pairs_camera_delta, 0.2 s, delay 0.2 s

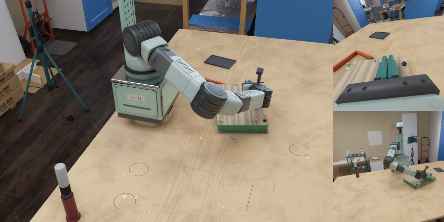R 372 -123 1720, -4 -30 95, 100 -7 2, 6. Camera 1749, -5 -81 -58

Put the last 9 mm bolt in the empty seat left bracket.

position x=+0 y=+2 z=+1 grip=-6
